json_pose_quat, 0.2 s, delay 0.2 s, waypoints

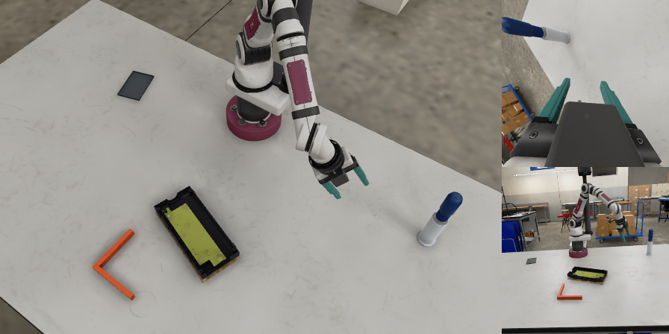R 178 387 191, -34 35 -88, 66 -58 -48, 60. Camera 766 509 1086, -47 -32 -83, -56 83 0
{"arm": {"position": [0.178, 0.387, 0.191], "rotation": [0.234, -0.884, -0.395, 0.086], "gripper": 0.060}}

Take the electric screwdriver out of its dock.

{"arm": {"position": [0.142, 0.471, 0.219], "rotation": [0.200, -0.752, -0.628, -0.005]}}
